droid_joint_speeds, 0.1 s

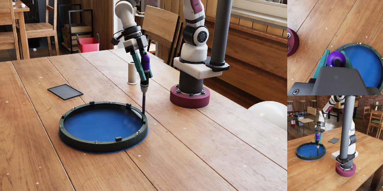R joints 0 12 121 6 71 -151, 270 94 186, -19 37 -91, 90 44 0, 30. Camera 787 1018 585, -44 -80 -41, -88 47 3

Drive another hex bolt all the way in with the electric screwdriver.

[0.00, -0.17, -0.13, -0.18, 0.34, 0.03, 1.00]
